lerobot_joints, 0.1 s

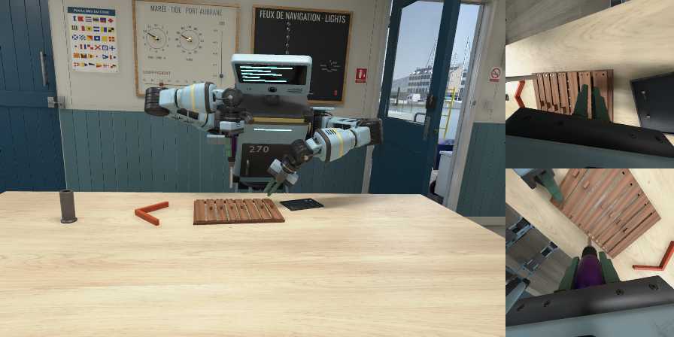R joints 146 49 -92 124 111 -94 16, 404 -194 962, 0 0 -100, 87 -50 0, 34. L joints 127 22 -104 104 114 -50 53, 425 -47 814, -24 -51 -82, 21 80 -56, 8. Torso joints 312. Base. Camera 1620 -242 1194, -97 11 -23, 10 99 4
{"right_j1.pos": 146.5, "right_j2.pos": 48.9, "right_j3.pos": -92.4, "right_j4.pos": 124.3, "right_j5.pos": 111.1, "right_j6.pos": -93.9, "right_j7.pos": 15.9, "right_grip.pos": 31, "left_j1.pos": 126.7, "left_j2.pos": 22.1, "left_j3.pos": -104.2, "left_j4.pos": 103.7, "left_j5.pos": 114.5, "left_j6.pos": -49.6, "left_j7.pos": 53.2, "left_grip.pos": 7, "t1.pos": 311.5, "forward.pos": 0.0, "left.pos": 0.0, "turn_left.pos": 0.0}

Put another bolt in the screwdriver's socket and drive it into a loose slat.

{"right_j1.pos": 146.4, "right_j2.pos": 48.9, "right_j3.pos": -92.5, "right_j4.pos": 124.3, "right_j5.pos": 111.1, "right_j6.pos": -93.8, "right_j7.pos": 15.9, "right_grip.pos": 0, "left_j1.pos": 125.2, "left_j2.pos": 24.3, "left_j3.pos": -101.8, "left_j4.pos": 104.9, "left_j5.pos": 112.6, "left_j6.pos": -55.5, "left_j7.pos": 33.9, "left_grip.pos": 8, "t1.pos": 312.4, "forward.pos": 0.1, "left.pos": 0.0, "turn_left.pos": 0.0}
